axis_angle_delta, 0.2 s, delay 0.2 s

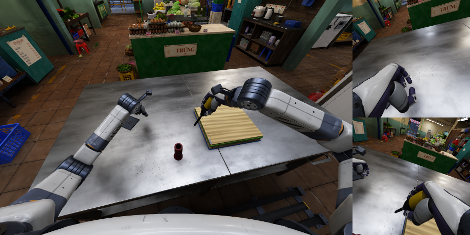R 515 -132 221, 5 34 -94, 99 7 8, 27, tips 15 24 124, 23 65 125, 7 66 126, -10 43 56, -22 42 51. L 634 188 71, 13 -32 -94, -83 -55 7, 3, tips 18 -34 106, 18 -60 108, 7 -43 74, -10 -40 66, -21 -39 60. Base. Head 0 48. Camera 129 0 596, 67 0 -74, 0 -100 0

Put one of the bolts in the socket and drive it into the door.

right position: -1.2 -3.0 0.0; rotation: -0.88 0.04 0.47 9.9; gripper: 1.2; thumb: 0.3 3.0 -1.0; index: -0.2 -1.2 -0.4; middle: -0.1 -1.1 -0.4; ring: 0.0 0.0 0.0; little: 0.1 -0.1 0.1
left position: 1.3 3.2 0.0; rotation: 0.45 0.32 0.83 17.0; gripper: 0.3; thumb: 0.0 -0.1 0.0; index: 0.0 0.0 0.0; middle: 0.0 0.0 0.0; little: 0.0 0.0 0.0
base: 0.0 0.0 0.0
